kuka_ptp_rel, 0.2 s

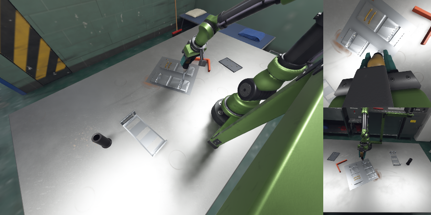R joints 37 -7 41 135 -19 33 22, 341 -2 152, 39 -14 -91, -29 -96 2, 37. Camera 31 455 531, 39 -35 -85, -66 -75 0

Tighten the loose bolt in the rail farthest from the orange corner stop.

PTP_REL {A1 -0.14, A2 -0.24, A3 -0.28, A4 -0.15, A5 0.37, A6 0.36, A7 -0.63}
GRIP(27.5)
